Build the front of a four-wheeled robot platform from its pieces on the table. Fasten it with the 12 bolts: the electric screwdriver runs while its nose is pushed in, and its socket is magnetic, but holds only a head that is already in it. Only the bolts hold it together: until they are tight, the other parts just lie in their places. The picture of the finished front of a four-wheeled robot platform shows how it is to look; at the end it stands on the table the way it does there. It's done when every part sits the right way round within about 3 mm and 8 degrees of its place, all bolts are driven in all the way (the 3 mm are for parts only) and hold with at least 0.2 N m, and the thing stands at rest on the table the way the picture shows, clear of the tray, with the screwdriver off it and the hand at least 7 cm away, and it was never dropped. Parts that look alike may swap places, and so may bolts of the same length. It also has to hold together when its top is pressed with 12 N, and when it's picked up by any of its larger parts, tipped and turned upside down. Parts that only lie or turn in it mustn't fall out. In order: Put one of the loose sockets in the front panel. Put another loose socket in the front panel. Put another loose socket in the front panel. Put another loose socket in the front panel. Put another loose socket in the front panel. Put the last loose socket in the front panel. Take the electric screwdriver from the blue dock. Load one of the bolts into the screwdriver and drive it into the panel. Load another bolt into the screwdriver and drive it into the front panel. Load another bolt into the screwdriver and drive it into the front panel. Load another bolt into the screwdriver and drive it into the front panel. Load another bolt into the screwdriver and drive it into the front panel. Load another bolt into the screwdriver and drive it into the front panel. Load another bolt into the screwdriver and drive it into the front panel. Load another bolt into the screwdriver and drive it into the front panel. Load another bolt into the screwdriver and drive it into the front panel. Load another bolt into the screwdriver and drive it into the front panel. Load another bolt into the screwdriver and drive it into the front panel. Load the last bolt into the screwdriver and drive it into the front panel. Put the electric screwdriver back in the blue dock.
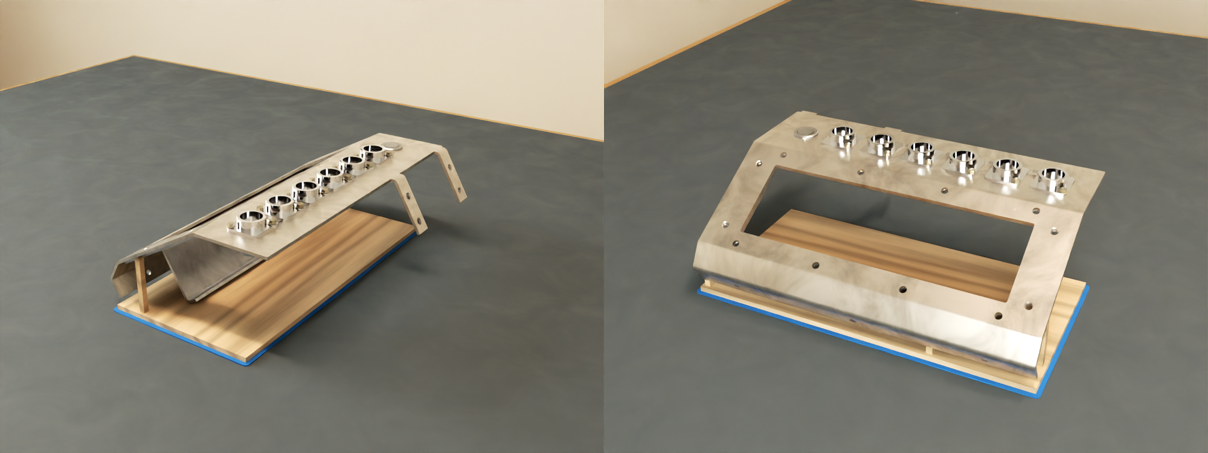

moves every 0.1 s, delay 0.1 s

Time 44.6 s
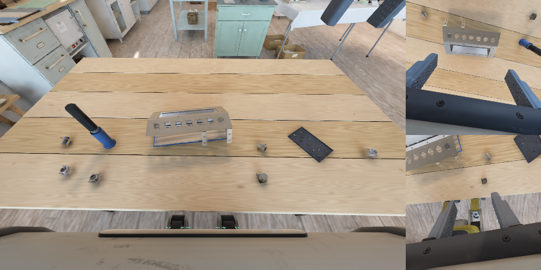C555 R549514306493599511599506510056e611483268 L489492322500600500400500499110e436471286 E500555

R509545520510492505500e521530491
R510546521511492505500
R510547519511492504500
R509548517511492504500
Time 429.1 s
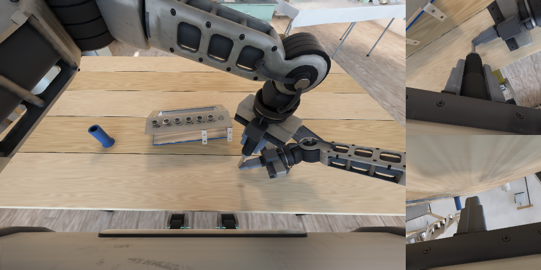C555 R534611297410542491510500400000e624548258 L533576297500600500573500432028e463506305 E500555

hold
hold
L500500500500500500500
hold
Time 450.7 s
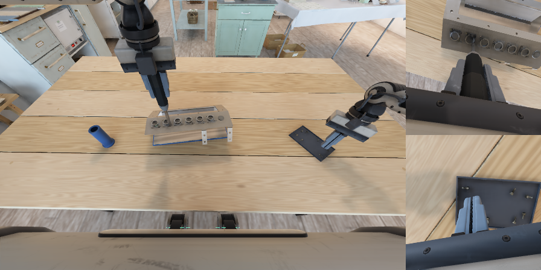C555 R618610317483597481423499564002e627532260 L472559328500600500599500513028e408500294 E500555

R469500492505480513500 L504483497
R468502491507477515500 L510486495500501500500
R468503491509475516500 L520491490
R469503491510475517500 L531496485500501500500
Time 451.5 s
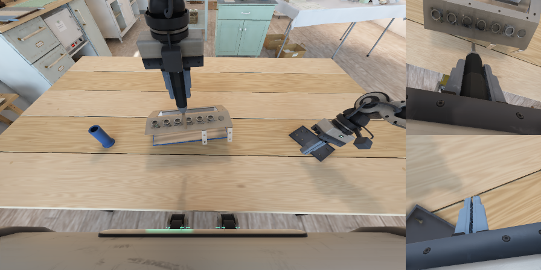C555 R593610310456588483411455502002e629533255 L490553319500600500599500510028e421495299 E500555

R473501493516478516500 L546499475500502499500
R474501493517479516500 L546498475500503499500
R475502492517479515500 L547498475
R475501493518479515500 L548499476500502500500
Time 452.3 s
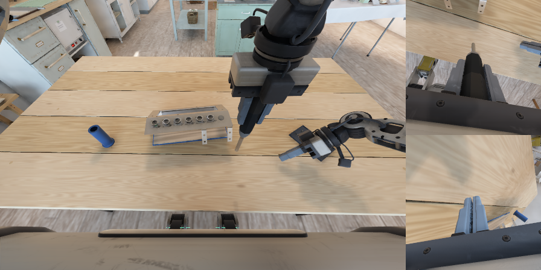C555 R570610304429569486458443429002e629535253 L528553299499600500600501504028e457491301 E500555

R471501493523484514500 L508511496500501499500
R470501492524485514500 L504512497
R469501492524486514500 L502512499500501500500
R467501492524487513500 L501513499
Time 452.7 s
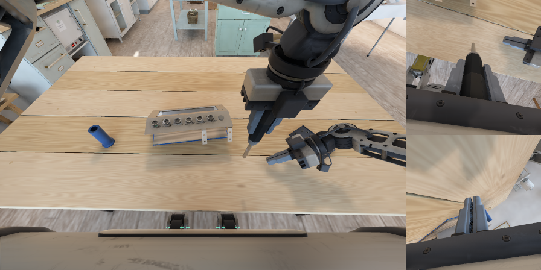C555 R558611301418557489488466407002e628539253 L533558296500600500600500502028e461493301 E500555

R469502493522489511500 L500513500
R472502494518491509500 L499513500
R475501495511495506500 L500513501
R475500496 L500513500
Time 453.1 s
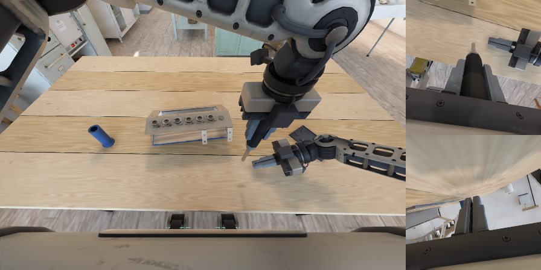C555 R545611298411545491508496400002e626545254 L533564296500600500600500502028e462496302 E500555

R476499497 L500512500500501500500
R480499498 L500512500
R488500499 L500510501
R495500500 L500509500
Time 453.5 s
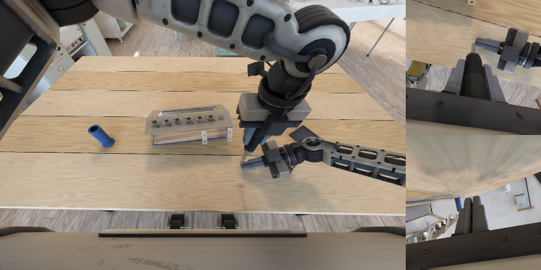C555 R534611297410543491509500400002e624549257 L533571297500600500600500501028e463499303 E500555

L500506500
hold
hold
hold
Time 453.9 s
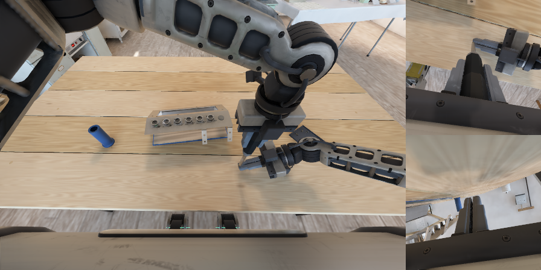C555 R533611297410543491509500400002e624549257 L533573297500600500600500501028e463500303 E500555

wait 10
L501501500
L501503500
L500503500
L499502500
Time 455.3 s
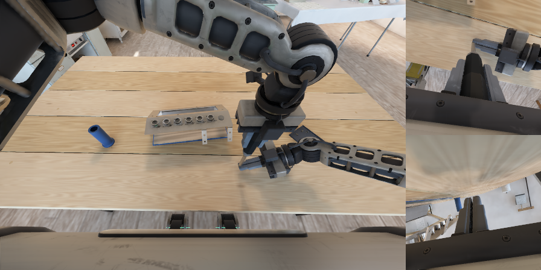C555 R534611297410543491509500400002e624549257 L533574297500600500600500501028e464500303 E500555

L499502500
hold
L500501500
L500500499
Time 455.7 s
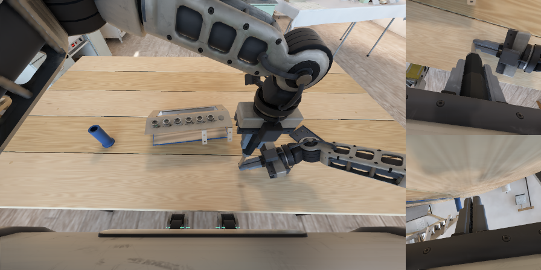C555 R534611297410543491509500400002e624549257 L533575297500600500600500501028e464500303 E500555

L501499499
hold
hold
L500500500
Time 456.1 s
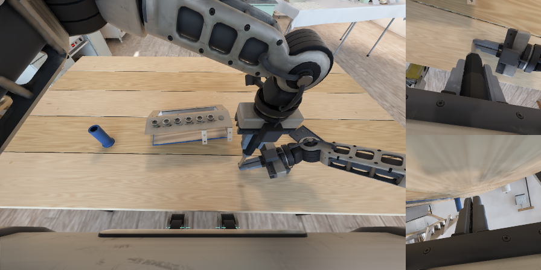C555 R534611297410543491509500400002e624549257 L533575297500600500600500501028e464500303 E500555

L499500500
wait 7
L500499500
L500498501
hold
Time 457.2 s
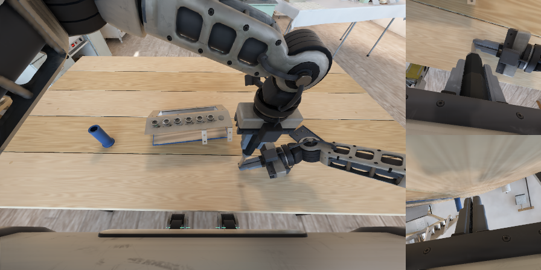C555 R533611297410543491509500400002e624549257 L533575297500600500600500501028e464501303 E500555

L500499501
L500500500
hold
L500500499
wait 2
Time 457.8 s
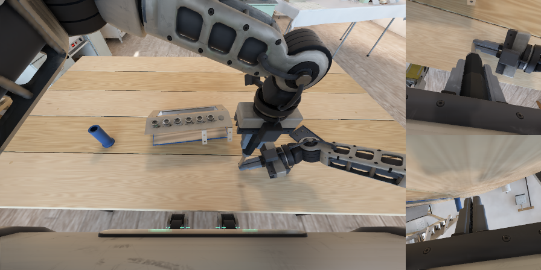C555 R534611297410544491509500400002e624549257 L533575297500600500600500501028e464501303 E500555

L500500500
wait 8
L501500500500505500500
L501500500500511500500
L500500500500514500500
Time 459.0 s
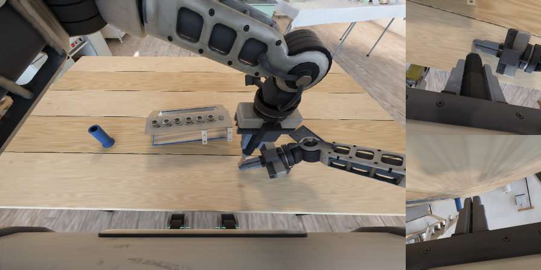C555 R534611297410544491509500400002e624549257 L533575297500600500600500498028e464501303 E500555

L500500500500515499500
L500500500500515499500
L500500500500515500500
L500500500500515500500
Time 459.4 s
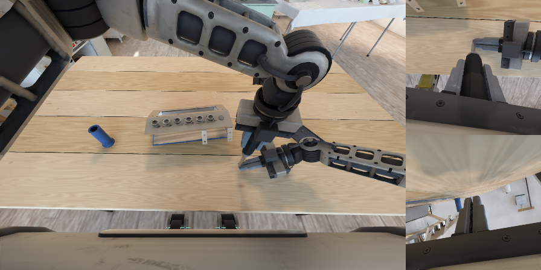C555 R534611297410544491509500400002e624549257 L533575297500600500597500477028e464502304 E500555

L500500500500515500500
L500499499500515499500
L500499499500515499500
L500499500500515500500
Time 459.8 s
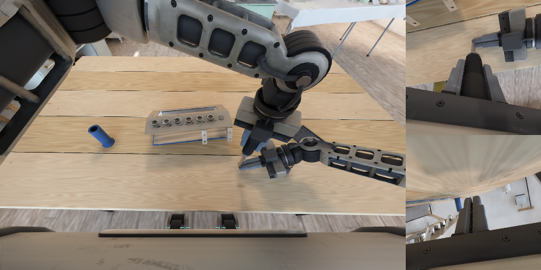C555 R533611297410543491510500400002e624549257 L533575297500600500588500453028e463504304 E500555

L500499500500515500500
L500499500500514500500
L500499500499514500500
L501499500500510500500
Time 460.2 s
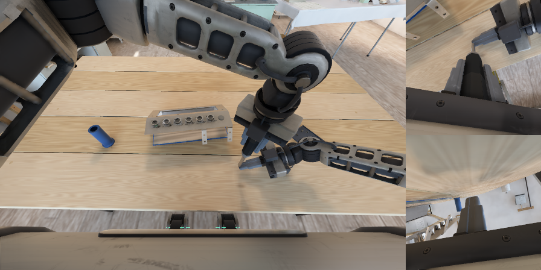C555 R534611297410543491510500400000e624549257 L533575297500600500578500437028e463504305 E500555

L501499500500504499500
hold
L500500500
hold
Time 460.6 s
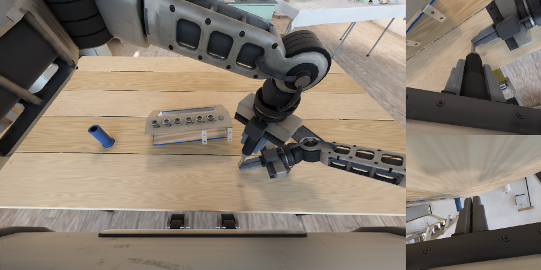C555 R534611297410543491509500400002e624549257 L533575297500600500572500430028e463505305 E500555

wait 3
R500499500
hold
L500499500500501500500
L500499500500508500500
L500499500500515500500
L500499500500518499500
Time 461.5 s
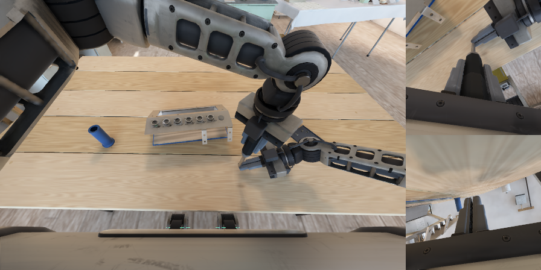C555 R534611297410544491509500400002e624549257 L533575297500600500566500425028e463505305 E500555

L500499500500519499500
L500499500500519500500
L500499500500517500500
L500499500499510500500
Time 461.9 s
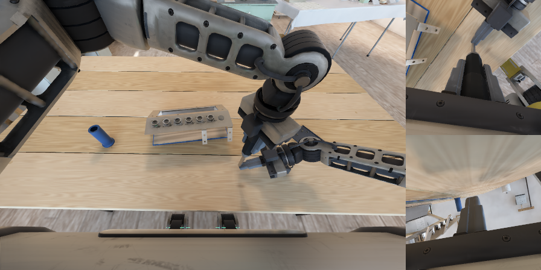C555 R534611297410544491509500400000e624548257 L533575297500600500543500410028e463506305 E500555

L500499500500504500500
hold
hold
hold
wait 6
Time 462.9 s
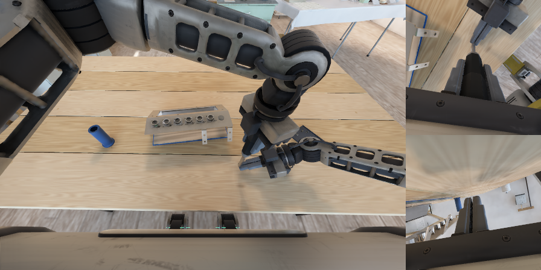C555 R534611297410543491509500400002e624549257 L533575297500600499537499407028e462507305 E500555

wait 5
R500501500500500500514
R500501500500500500512
hold
hold
R503500500 L500498500
R512500501 L500494500500499500500
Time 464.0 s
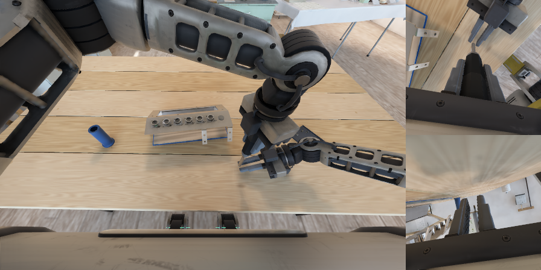C555 R534611297410543491509500400014e624549257 L533575297500600500537499407028e462507305 E500555

R522500502501500500495e505490496 L500488500500497500500
R530499505501500499500 L500482500500495500500
R536498509502499496500 L499477500500493500500
R542498513504498491500 L500471500500491500500
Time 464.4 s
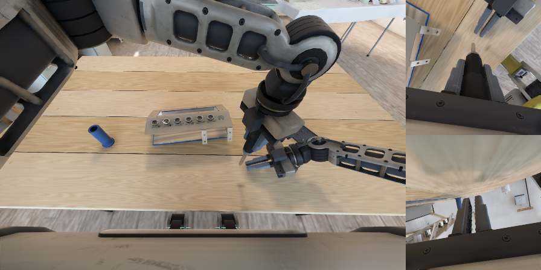C555 R542611298411544492509500400007e626545255 L533570297500600500541500409028e462504305 E500555

R545497517507497486500 L499467501500488500500
R547497519509496482500 L497466503500485500500
R549498520509495480500 L491469506500483500500
R550497521509494478500 L485477510500483500500
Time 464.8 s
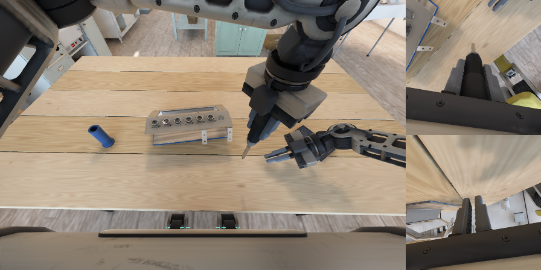C555 R564610306423564494516509402007e629537252 L532556298501600500559499419028e459496303 E500555

R550497522509493476500 L479486514500483500500
R550496522509492475500 L473493517500482500500
R551496521508491475500 L470497519500482500500
R552495521507491476500 L469499519500483501500e471495499
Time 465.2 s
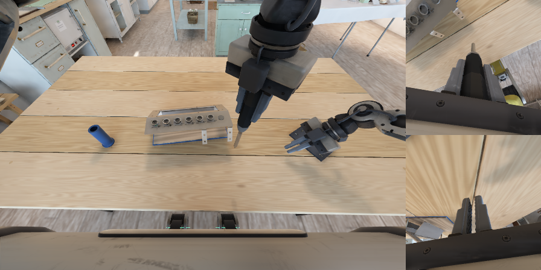C555 R582609314446584496528514405007e629534252 L524551303501600500576499435028e451494303 E500555

R552495520506490476500 L469499519500483501500
R553495521505490477500 L470500519500482500500
R552495521505491478500 L470500520500482500500
R549495520503492481500 L469500520500483500500
